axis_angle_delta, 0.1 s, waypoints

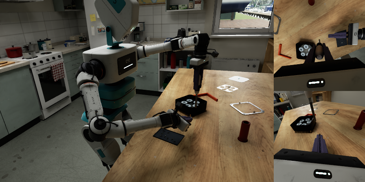R 514 24 76, 24 88 -42, 88 -38 -29, 2. L 529 107 248, 0 0 -100, -26 -97 0, 29. Base. Camera 705 -910 650, -45 80 -39, 88 47 -5

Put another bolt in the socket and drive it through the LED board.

right position: 0.9 1.0 0.5; rotation: 0.32 -0.90 0.29 15.7; gripper: 0.0
left position: 0.8 -3.8 0.6; rotation: -0.28 -0.96 0.01 0.4; gripper: 0.0
base: 0.0 0.0 0.0
